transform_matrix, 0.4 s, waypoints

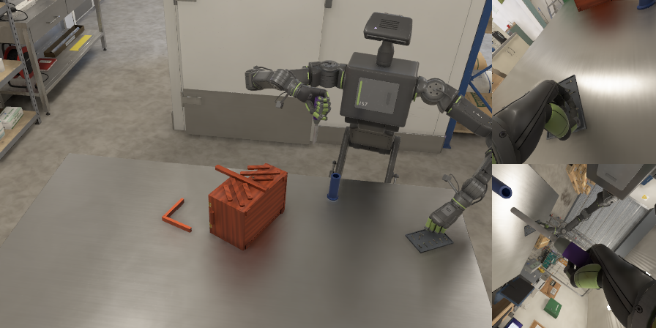R 471 -140 1170, 74 64 -23, -67 72 -17, 0, tips 36 63 103, 19 35 71, 6 34 70, -9 31 65, -21 38 55. L 473 319 767, -4 -10 -99, -76 65 -3, 0, tips 18 -41 106, 19 -53 108, 6 -44 66, -10 -42 58, -22 -41 53. Base. Camera 1996 96 2090, -76 -27 -60, -34 94 1
right matrix: -0.054 -0.673 0.737 0.471 -0.282 0.719 0.636 -0.140 -0.958 -0.174 -0.229 1.170; gripper: 0.000; thumb: 0.036 0.063 0.103; index: 0.019 0.035 0.071; middle: 0.006 0.034 0.070; ring: -0.009 0.031 0.065; little: -0.021 0.038 0.055
left matrix: -0.646 -0.762 -0.043 0.473 -0.757 0.646 -0.098 0.319 0.102 -0.030 -0.994 0.767; gripper: 0.000; thumb: 0.018 -0.041 0.106; index: 0.019 -0.053 0.108; middle: 0.006 -0.044 0.066; ring: -0.010 -0.042 0.058; little: -0.022 -0.041 0.053
base: 0.000 0.000 0.000

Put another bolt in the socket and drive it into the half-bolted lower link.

right matrix: -0.057 -0.674 0.737 0.470 -0.284 0.718 0.635 -0.140 -0.957 -0.173 -0.233 1.170; thumb: 0.034 0.065 0.102; index: 0.021 0.044 0.057; middle: 0.005 0.043 0.058; ring: -0.010 0.043 0.052; little: -0.020 0.038 0.054
left matrix: -0.829 -0.555 -0.071 0.466 -0.551 0.831 -0.069 0.302 0.097 -0.018 -0.995 0.794; thumb: 0.019 -0.047 0.103; index: 0.020 -0.047 0.105; middle: 0.006 -0.045 0.063; ring: -0.010 -0.043 0.056; little: -0.022 -0.042 0.052
